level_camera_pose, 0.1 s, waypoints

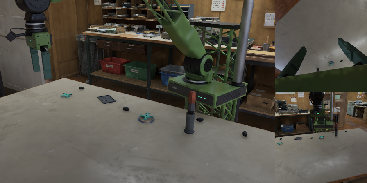R -337 249 860, 0 100 -1, -62 1 78, 104. Base. Camera 599, 0 35 94, 100 0 0
R416562465500600499438501578104 B500500500

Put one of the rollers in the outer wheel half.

R416563465500600499438501578104 B503487518
